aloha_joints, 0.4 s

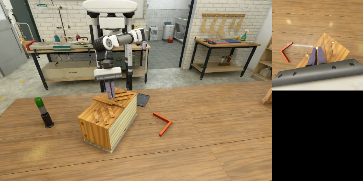R joints -32 105 93 72 -84 -74 -60, 956 -29 1030, 47 8 -88, 29 -96 7, 6. Torso joints 628. Base. Camera 1471 -5 1380, -83 14 -54, 16 99 2
[-0.562, 1.840, 1.615, 1.251, -1.458, -1.294, -1.043, 0.06, 0.628, 0.000, 0.000, 0.000]

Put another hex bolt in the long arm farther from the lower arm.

[-0.386, 1.757, 1.734, 1.060, -1.307, -1.171, -1.031, 0.00, 0.628, 0.000, 0.000, 0.000]
